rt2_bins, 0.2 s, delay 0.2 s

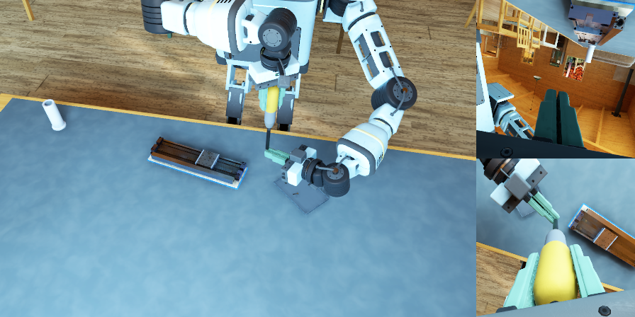R 465 89 321, 1 -1 -100, 56 -83 2, 34. L 472 96 134, -43 -89 -16, 90 -43 0, 2. Base. Camera 1236 161 1013, -63 -13 -76, -19 98 -1

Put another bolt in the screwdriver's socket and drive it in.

0 128 128 128 127 128 168 254 128 129 128 128 128 128 255 128 128 128
